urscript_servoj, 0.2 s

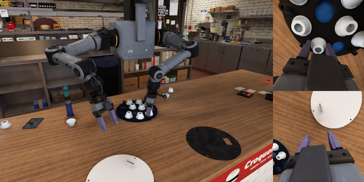R joints 56 71 -62 99 -63 -9 83, 528 -398 149, 36 18 -92, 46 -89 0, 62. L joints 82 1 -116 96 -61 -7 48, 335 -53 30, -7 -7 -99, -70 71 0, 54. Torso joints 416. Base. Camera 1168 -594 597, -82 43 -38, 47 88 0
servoj([0.9689, 1.2348, -1.0834, 1.7228, -1.0923, -0.1640, 1.4496]) # right
rq_move(88) # right
servoj([1.4287, 0.0176, -2.0191, 1.6673, -1.0611, -0.1151, 0.8336]) # left
rq_move(109) # left
set_torso([0.416])
set_base([0.000, 0.000, 0.0000])

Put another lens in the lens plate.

servoj([1.4304, 0.0169, -2.0203, 1.6638, -1.0642, -0.1146, 0.8327]) # left
rq_move(153) # left
set_base([0.000, 0.000, -0.0004])
